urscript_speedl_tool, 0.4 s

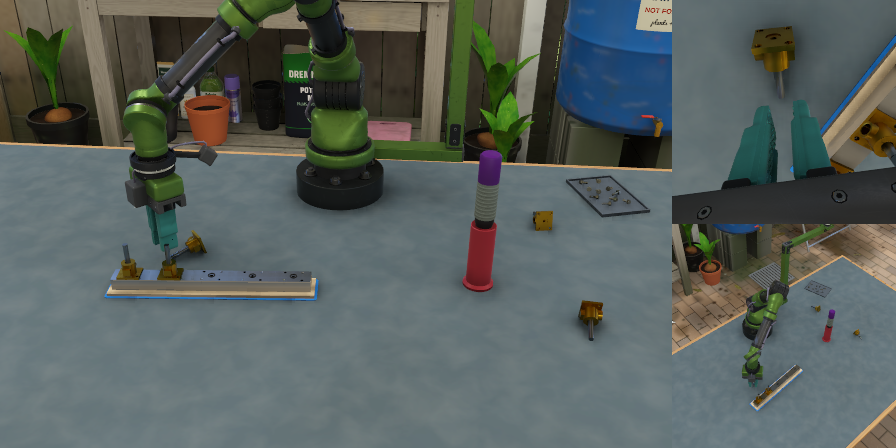R -285 624 1046, 0 100 0, 62 0 -78, 17. Camera 668, 0 50 87, 100 1 0

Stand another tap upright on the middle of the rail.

speedl(in_tool([0.002, -0.002, 0.014, 0.00, 0.00, 0.18]), a=5)
rq_move(208)
